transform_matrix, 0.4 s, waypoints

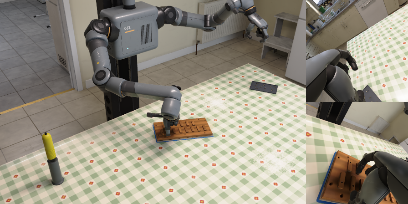R 571 -140 36, -2 1 -100, -70 71 2, 26, tips 18 18 108, 27 74 108, 6 45 66, -13 42 58. L 536 453 314, 1 0 -100, -97 -26 0, 29, tips 17 -15 108, 27 -78 109, 6 -44 75, -13 -40 67. Base. Camera 1477 -869 950, -68 48 -55, 59 81 -2
right matrix: -0.710 -0.704 -0.018 0.571 -0.705 0.709 0.014 -0.140 0.003 0.022 -1.000 0.036; gripper: 0.026; thumb: 0.018 0.018 0.108; index: 0.027 0.074 0.108; middle: 0.006 0.045 0.066; ring: -0.013 0.042 0.058
left matrix: 0.256 -0.967 0.005 0.536 -0.967 -0.256 -0.003 0.453 0.004 -0.004 -1.000 0.314; gripper: 0.029; thumb: 0.017 -0.015 0.108; index: 0.027 -0.078 0.109; middle: 0.006 -0.044 0.075; ring: -0.013 -0.040 0.067
base: 0.000 0.000 0.000

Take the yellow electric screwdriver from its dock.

right matrix: -0.944 -0.331 -0.011 0.577 -0.331 0.944 0.019 -0.192 0.004 0.022 -1.000 0.137; thumb: 0.018 0.017 0.108; index: 0.027 0.075 0.109; middle: 0.006 0.044 0.074; ring: -0.013 0.040 0.066
left matrix: 0.256 -0.967 0.006 0.536 -0.967 -0.257 -0.003 0.453 0.004 -0.005 -1.000 0.314; gripper: 0.030; middle: 0.006 -0.044 0.074
